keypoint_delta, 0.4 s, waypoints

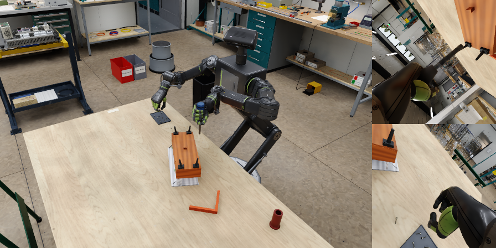R -146 975 1580, 0 100 1, -62 1 -79, 2, tips 17 34 106, 19 60 108, 6 43 74, -10 40 66, -21 39 60. L 90 772 1149, 6 11 -99, 98 -18 4, 0, tips 15 -44 124, 17 -53 123, 6 -42 79, -10 -38 77, -22 -37 74. Base. Camera 1103, 1 56 83, 100 -2 0

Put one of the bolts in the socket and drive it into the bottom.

R532527501500500488495499508t500500500i500500500m500501500r500500500l500500500 L500499500500501500500501500t501489496i502512494m500499495r500498489l501498485 B500500500
